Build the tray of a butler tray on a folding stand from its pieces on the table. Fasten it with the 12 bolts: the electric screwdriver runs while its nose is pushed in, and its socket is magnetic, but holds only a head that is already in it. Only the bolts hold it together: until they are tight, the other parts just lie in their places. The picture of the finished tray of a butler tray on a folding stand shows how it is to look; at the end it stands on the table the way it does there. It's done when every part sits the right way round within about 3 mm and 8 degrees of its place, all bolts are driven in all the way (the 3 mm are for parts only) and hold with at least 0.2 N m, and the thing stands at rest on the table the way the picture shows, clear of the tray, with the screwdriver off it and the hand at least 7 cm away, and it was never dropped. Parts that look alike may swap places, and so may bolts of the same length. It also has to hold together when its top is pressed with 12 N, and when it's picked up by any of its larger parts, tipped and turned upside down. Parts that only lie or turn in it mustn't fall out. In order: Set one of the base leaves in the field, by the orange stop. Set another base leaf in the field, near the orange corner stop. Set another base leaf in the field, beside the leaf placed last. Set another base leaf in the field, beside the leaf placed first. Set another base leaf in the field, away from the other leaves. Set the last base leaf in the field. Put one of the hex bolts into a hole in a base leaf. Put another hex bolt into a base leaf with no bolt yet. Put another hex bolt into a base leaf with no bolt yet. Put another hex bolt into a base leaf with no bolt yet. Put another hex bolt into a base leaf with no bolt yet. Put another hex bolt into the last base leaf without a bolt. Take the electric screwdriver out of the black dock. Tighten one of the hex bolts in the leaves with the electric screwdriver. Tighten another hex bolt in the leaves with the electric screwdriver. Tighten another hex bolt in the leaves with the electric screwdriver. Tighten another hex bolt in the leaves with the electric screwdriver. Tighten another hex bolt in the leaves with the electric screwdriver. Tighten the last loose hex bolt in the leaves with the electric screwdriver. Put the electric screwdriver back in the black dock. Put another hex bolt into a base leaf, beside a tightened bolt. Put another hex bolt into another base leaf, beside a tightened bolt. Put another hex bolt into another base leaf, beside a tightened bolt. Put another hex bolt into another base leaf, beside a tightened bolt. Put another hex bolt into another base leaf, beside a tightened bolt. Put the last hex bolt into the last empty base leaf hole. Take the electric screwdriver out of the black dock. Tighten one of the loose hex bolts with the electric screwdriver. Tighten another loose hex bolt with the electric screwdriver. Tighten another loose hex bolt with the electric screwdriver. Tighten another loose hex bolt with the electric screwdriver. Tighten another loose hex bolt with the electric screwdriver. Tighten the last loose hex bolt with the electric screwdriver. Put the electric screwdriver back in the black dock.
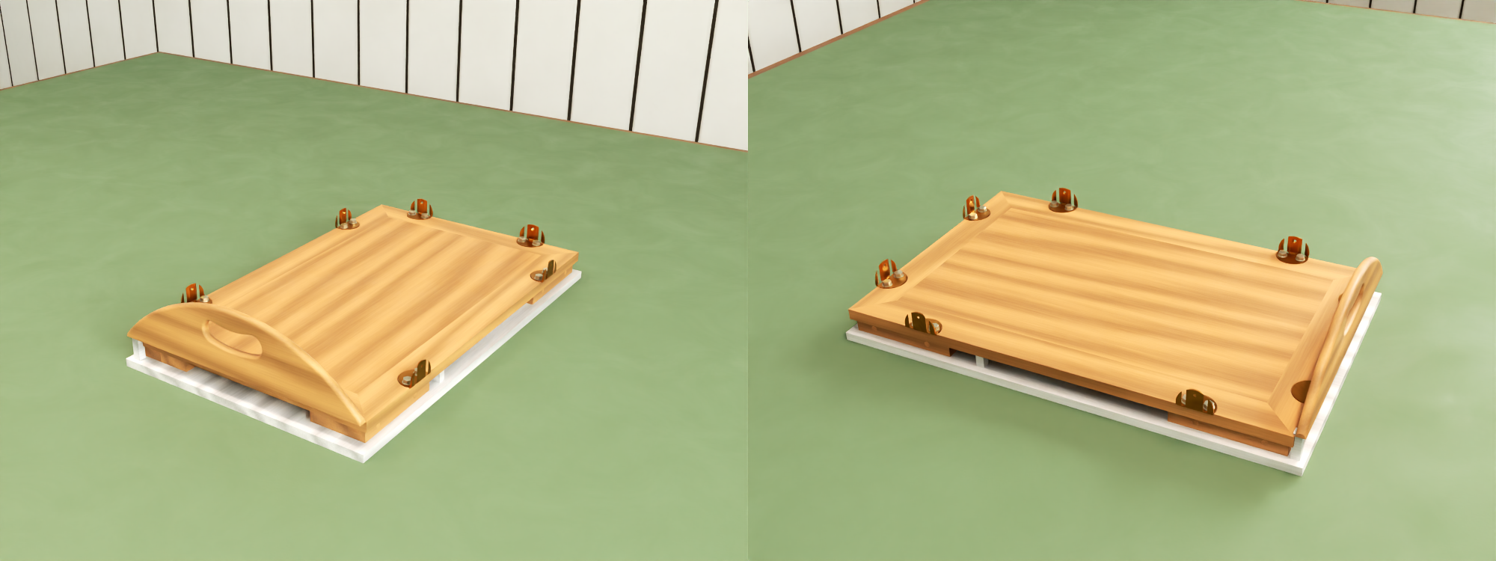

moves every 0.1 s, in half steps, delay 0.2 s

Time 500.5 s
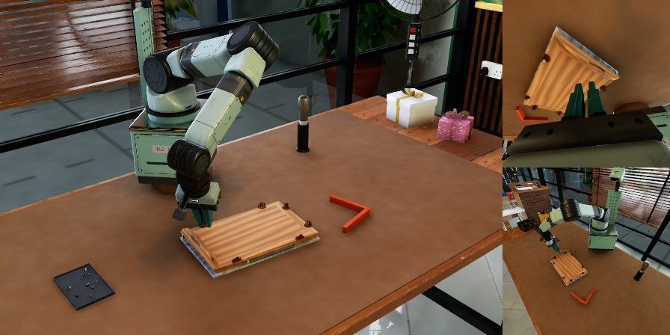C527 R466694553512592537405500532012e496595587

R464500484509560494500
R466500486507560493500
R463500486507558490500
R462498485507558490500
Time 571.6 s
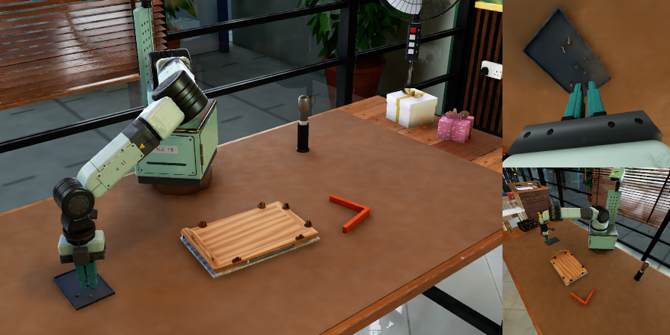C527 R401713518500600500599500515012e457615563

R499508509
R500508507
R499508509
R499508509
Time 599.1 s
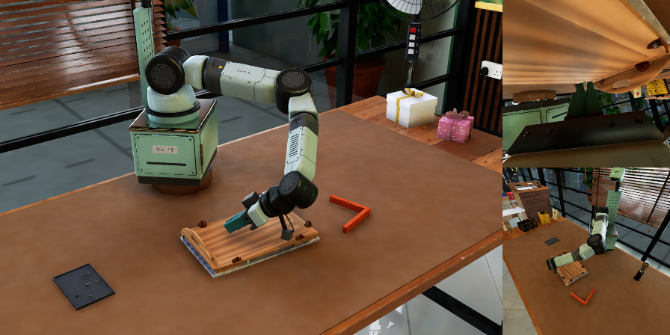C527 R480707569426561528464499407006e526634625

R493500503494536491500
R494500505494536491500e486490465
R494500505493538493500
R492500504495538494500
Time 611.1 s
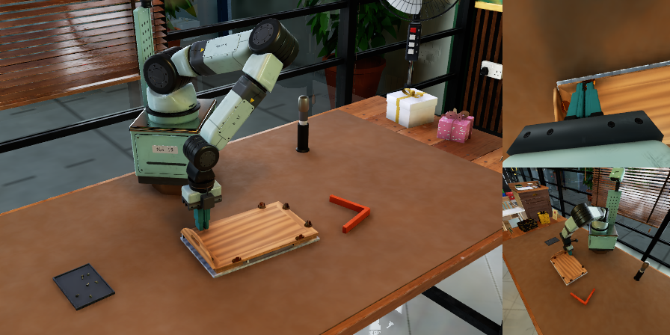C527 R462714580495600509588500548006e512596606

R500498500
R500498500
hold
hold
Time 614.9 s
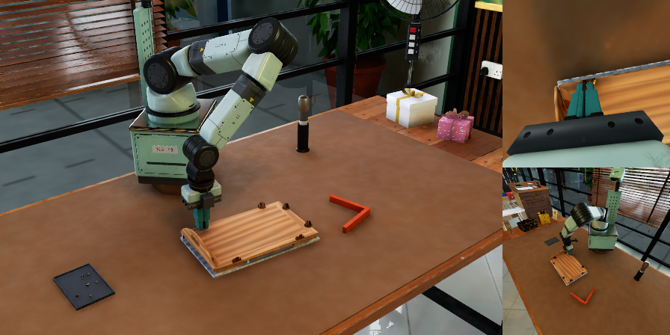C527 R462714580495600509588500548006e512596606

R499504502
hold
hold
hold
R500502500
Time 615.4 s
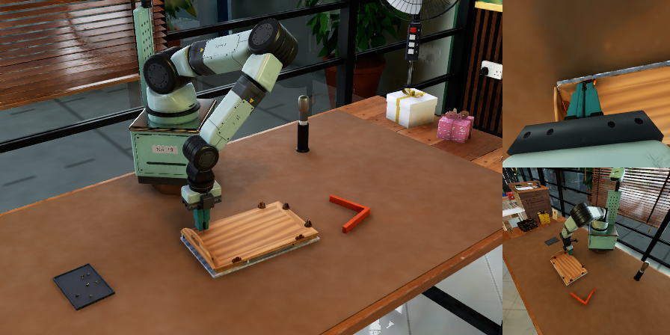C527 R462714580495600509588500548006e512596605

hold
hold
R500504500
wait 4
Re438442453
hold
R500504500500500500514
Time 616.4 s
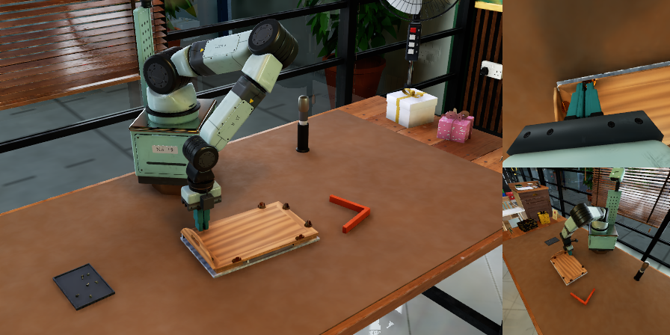C527 R462714580495600508588500548006e508592602

R500504500503500500503
hold
R503504500500500500491
R502504501
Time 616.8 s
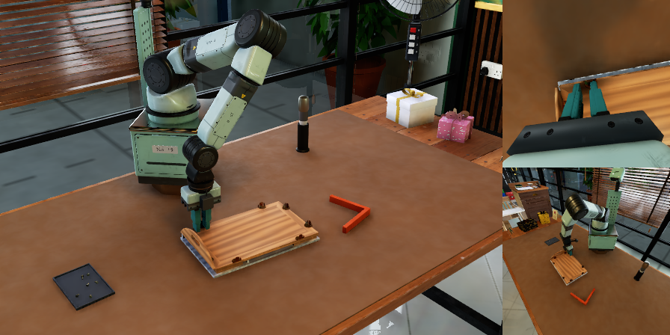C527 R462714580495599509588500548017e504589599

hold
hold
hold
hold
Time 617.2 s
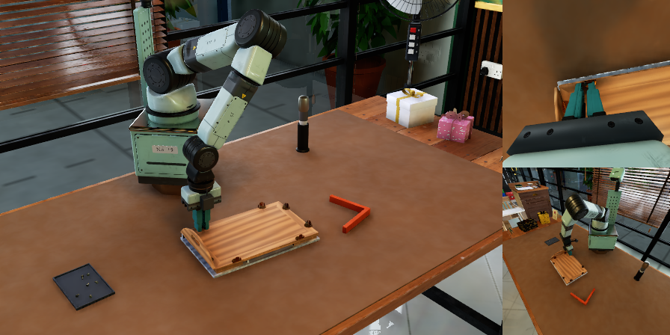C527 R462714580495600508588500548011e504588599

hold
R502504501501500498503
R502504501501500498503
R502504501500500500503
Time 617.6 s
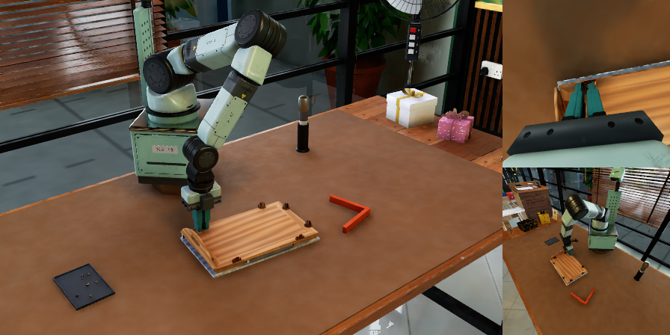C527 R462714580495600508588500548011e504588599

R502504501502498501496
hold
hold
hold
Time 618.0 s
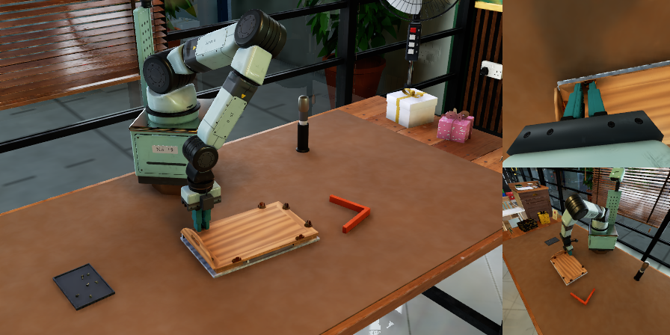C527 R462714580495600509588500548013e504588599

hold
hold
hold
hold
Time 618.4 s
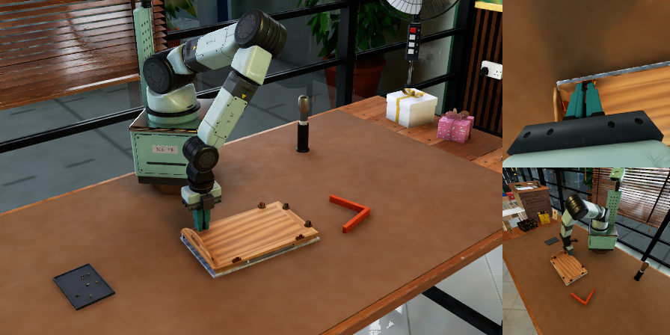C527 R462714580495599509587500548009e504588599

hold
hold
hold
hold
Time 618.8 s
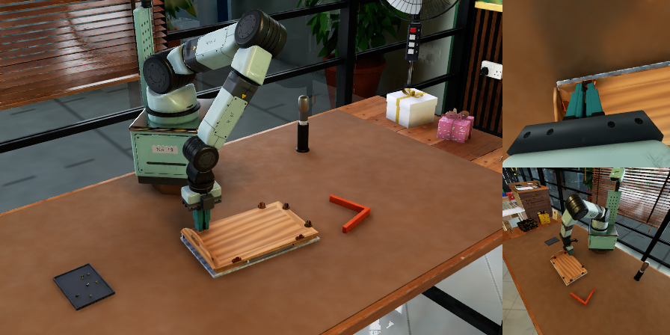C527 R462714580495599509587500548009e504588599

hold
hold
hold
hold
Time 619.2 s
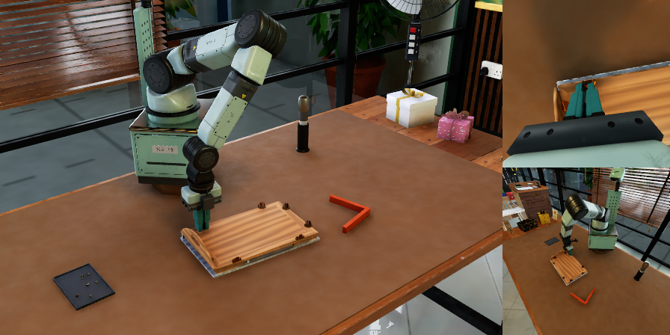C527 R462714580495599509587500548009e504588599

hold
R500502500
R500498500498502499500
R501494498497502498500
R501490498497502498500
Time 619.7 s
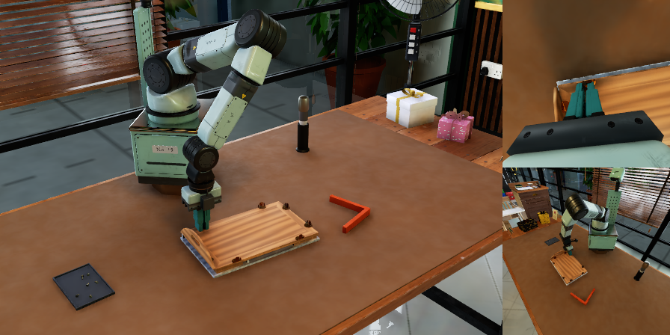C527 R462714580496600509588500548008e504588599

R501490498497502498500
R501494498497502498500
R501496498496502499500
hold
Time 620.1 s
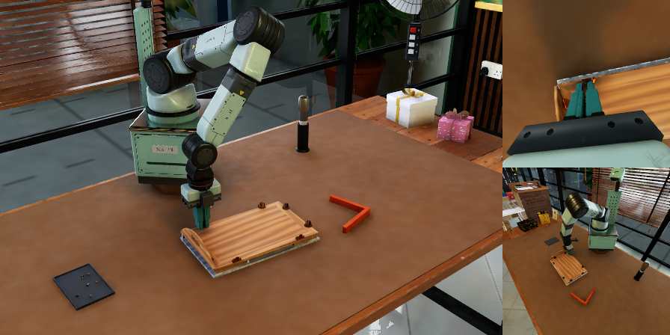C527 R463713580497600506588499547008e503586600

R502498501498500499500
hold
R500500500500500500497
hold
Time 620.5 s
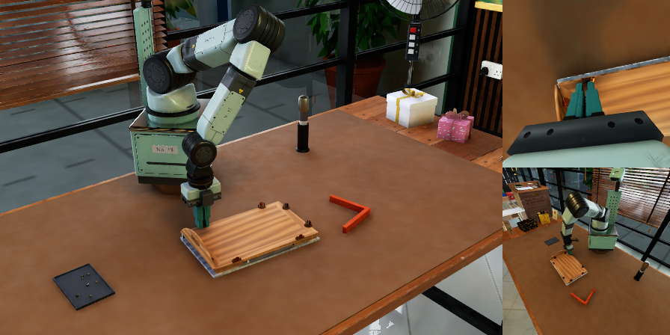C527 R463712580498600505589500547008e503586600

hold
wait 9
R499502502
hold
hold
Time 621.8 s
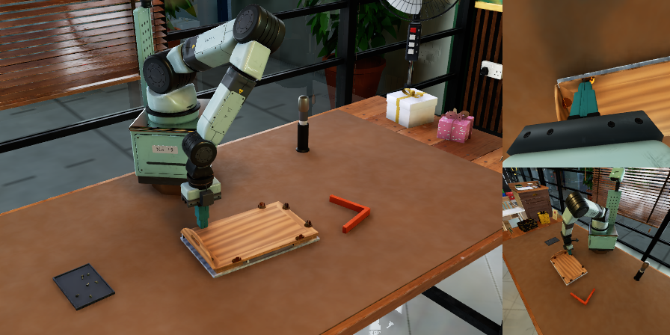C527 R463712580498600505589500547000e503586600

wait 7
R498502499
R498504499
R500504500
R502504501
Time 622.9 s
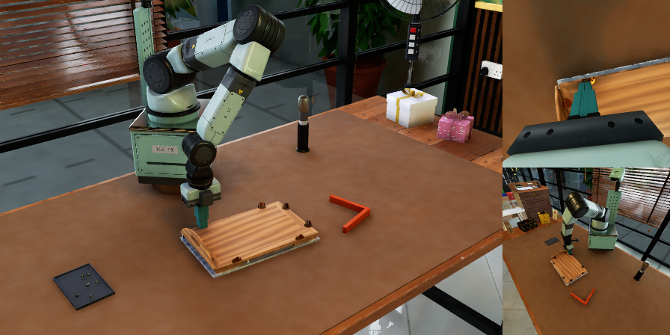C527 R462713580498600505589500546000e503586600

hold
R500504500
hold
R500502500
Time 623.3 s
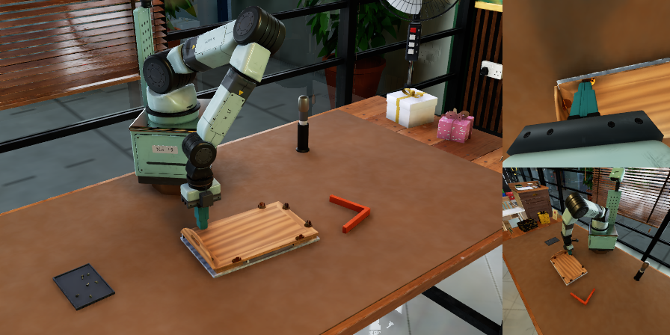C527 R462713580497600505589500546000e503587600

hold
hold
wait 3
Re450468470
hold
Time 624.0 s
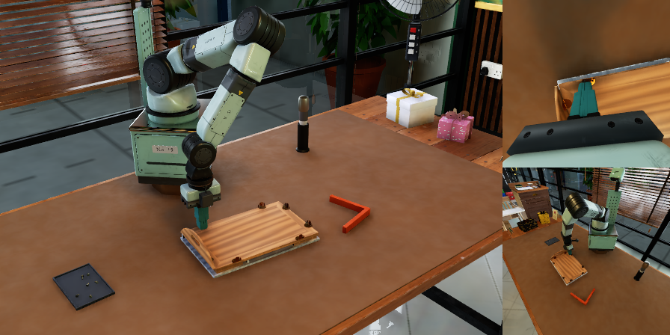C527 R462713580497600505589500546000e503587600

hold
hold
R503502500
hold
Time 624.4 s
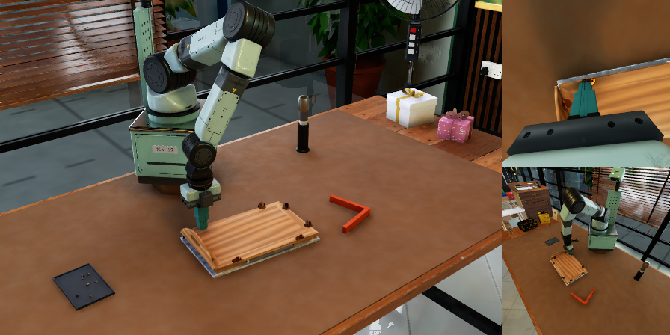C527 R462713580497600505589500547000e497582596

hold
R503502500
hold
R504504498
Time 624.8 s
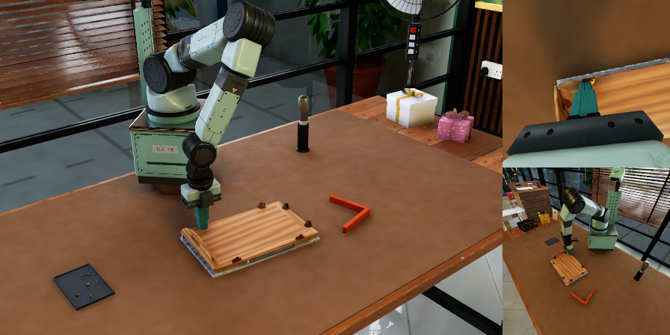C527 R463713580497600505589500547000e497582596

hold
R503502500
hold
R503502500
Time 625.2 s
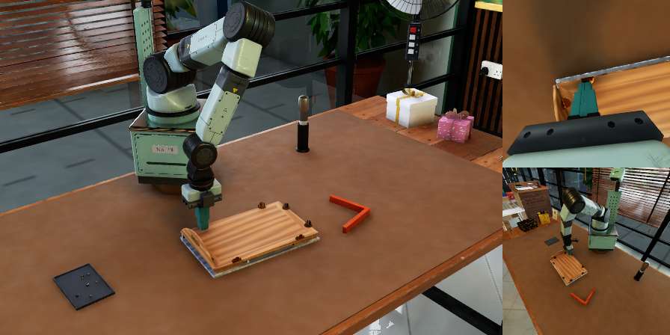C527 R463713579497600505589500546000e497582596

hold
hold
hold
R500502500
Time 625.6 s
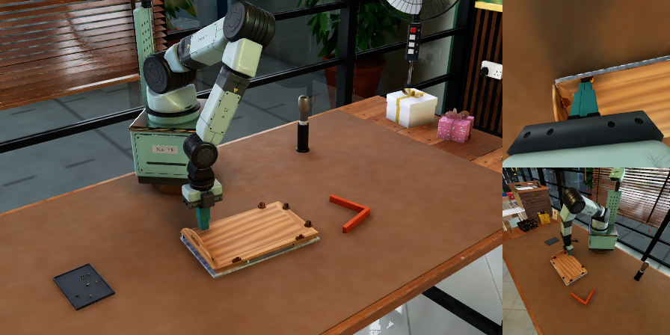C527 R463713579497600505589500546000e497582596

hold
Re451476472
hold
hold
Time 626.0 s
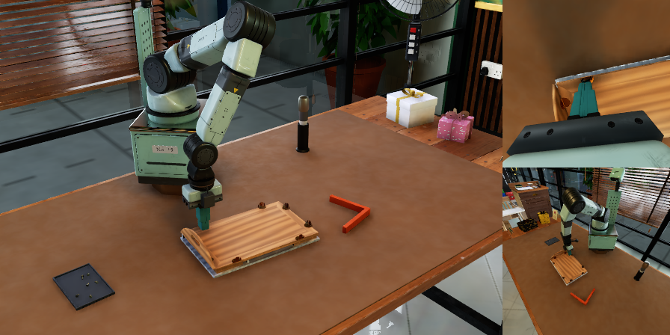C527 R463713579497600505588500547000e494580594

R502498501
R500496500
R500496500
R500496500
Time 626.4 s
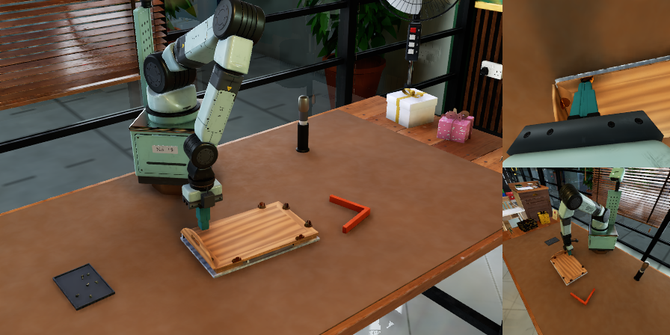C527 R463713579497600505588500547000e491579593

R500496497
hold
R499498494
hold
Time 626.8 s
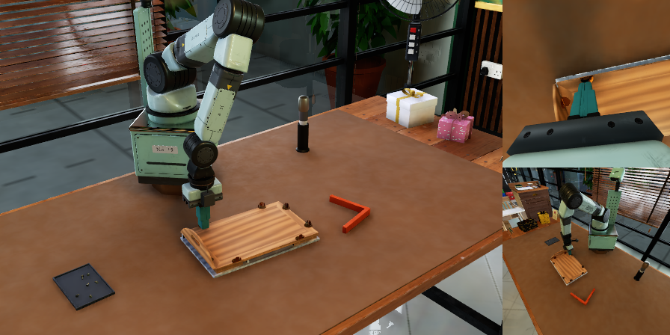C527 R463712579498600505588500547000e491578593

R500500497
hold
R501500498
hold
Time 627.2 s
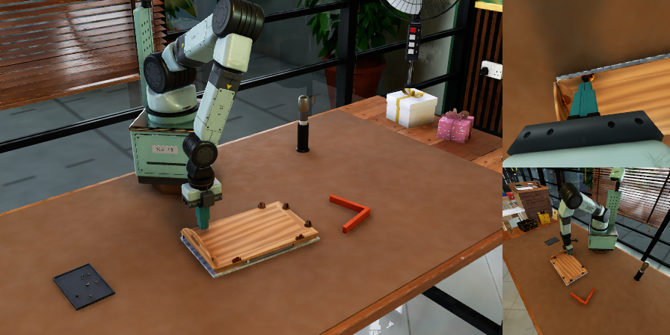C527 R463712578498600505589500546000e491578593

hold
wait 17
R500498500
R500494500
R500488500
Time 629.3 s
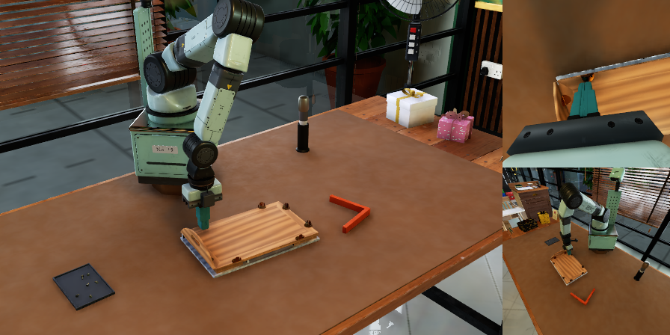C527 R463712578498600505589500547000e491578593

R500482500
R504472498
R511462495
R538460485500496500500
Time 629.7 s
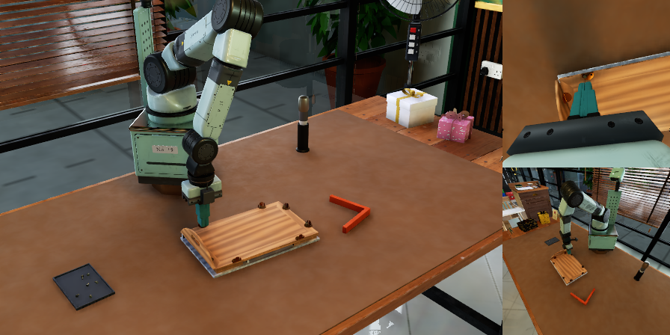C527 R463709578498600505589500546000e490576595

R570464474500494500500
R595470474500490500500
R600474483500486500540
R605474501500480500540
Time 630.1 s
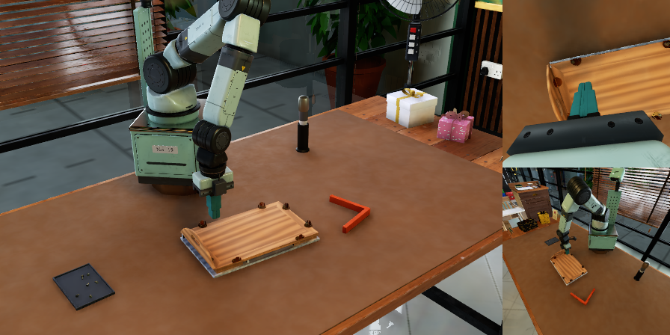C527 R474701574498600505587500549000e495571604

R600474525500476500540
R593474545498474499540
R584474558498472499535
R577472567500468497500e504472574
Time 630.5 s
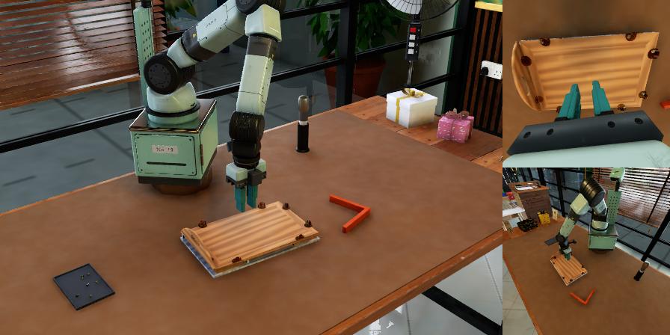C527 R495696577497600504579500562032e505571619

R571472576501464498500
R566472579500464500500
R563470584500462500500
R558470583500460497500e483472569
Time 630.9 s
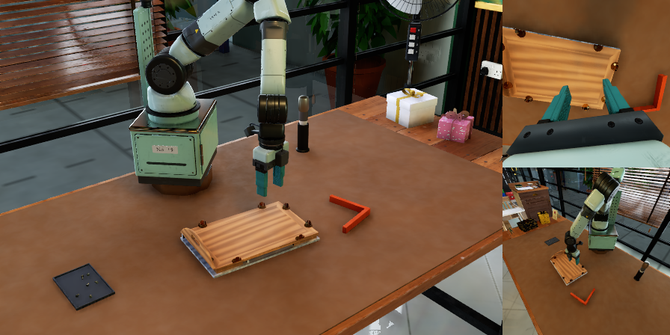C527 R512689593497600503559500581060e507565640

R554472580500462497500
R548476581500462500500
R541478583500462500500e478480555
R534476583501460498500
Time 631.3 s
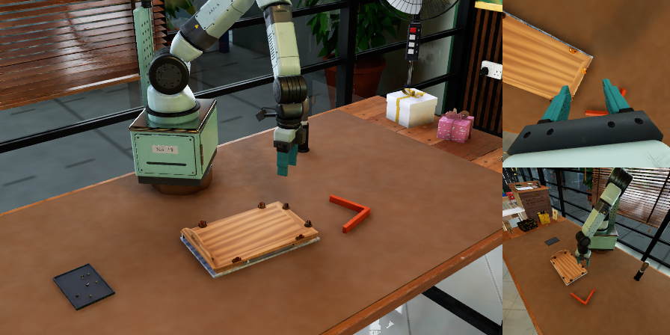C527 R523684608497600501538500593060e504561651

R530472583501462498500
R526474585500462500500
R524476586500462500500
R519476587501462498500
